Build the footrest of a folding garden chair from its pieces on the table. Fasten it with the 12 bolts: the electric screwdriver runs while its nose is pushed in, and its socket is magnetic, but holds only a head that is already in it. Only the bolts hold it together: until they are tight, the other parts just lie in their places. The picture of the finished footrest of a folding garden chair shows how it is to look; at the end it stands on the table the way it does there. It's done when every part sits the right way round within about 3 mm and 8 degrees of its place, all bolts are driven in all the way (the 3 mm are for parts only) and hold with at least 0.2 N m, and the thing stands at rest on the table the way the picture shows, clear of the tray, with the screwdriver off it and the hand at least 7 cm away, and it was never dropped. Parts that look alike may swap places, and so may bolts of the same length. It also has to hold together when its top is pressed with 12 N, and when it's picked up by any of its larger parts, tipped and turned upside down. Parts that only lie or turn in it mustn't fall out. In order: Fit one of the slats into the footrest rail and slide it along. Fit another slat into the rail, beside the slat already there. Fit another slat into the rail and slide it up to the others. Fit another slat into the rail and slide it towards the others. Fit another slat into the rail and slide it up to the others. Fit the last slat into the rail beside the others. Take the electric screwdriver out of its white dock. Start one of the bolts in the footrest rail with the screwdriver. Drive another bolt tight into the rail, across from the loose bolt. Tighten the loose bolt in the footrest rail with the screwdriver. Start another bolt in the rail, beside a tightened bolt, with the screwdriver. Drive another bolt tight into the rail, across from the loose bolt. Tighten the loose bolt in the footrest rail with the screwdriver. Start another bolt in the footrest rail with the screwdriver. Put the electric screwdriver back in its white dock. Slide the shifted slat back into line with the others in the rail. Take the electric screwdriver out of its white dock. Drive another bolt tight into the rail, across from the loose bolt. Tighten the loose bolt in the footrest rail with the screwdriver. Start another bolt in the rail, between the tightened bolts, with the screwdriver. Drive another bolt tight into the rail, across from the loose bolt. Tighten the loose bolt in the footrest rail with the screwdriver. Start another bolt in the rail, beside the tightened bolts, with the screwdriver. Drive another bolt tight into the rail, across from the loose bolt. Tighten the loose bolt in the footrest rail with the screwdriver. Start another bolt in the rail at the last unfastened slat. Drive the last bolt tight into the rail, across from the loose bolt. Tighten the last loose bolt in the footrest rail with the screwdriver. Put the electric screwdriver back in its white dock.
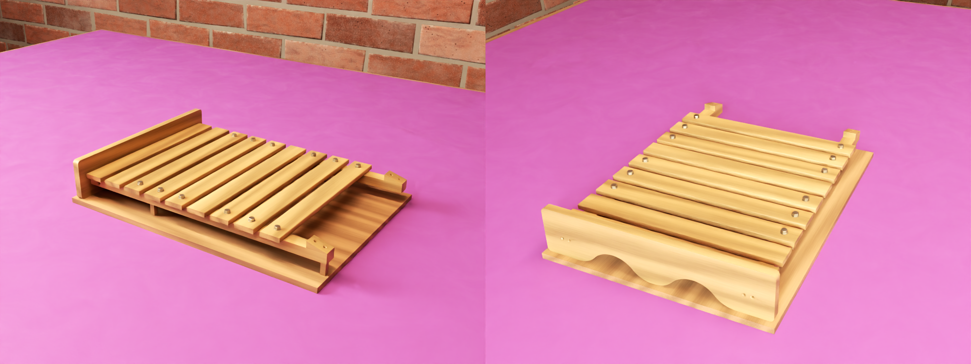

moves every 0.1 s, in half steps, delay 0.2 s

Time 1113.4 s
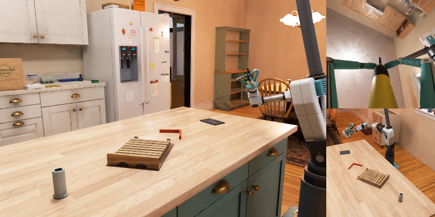C511 R636521658460443428587502450022t500483665i515508665m485509665e739552658

R457558524544548526500
R450576531549548523500
R445588534552546521500
R442594537554540519500
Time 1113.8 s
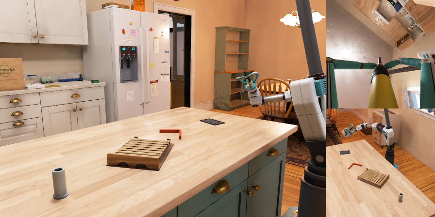C511 R631527661451450428573523435022t500483665i515508665m485509665e739552658

R441598538554536517500
R439598537556530512500e447526512
R438598535559528510500
R435596532562524507500
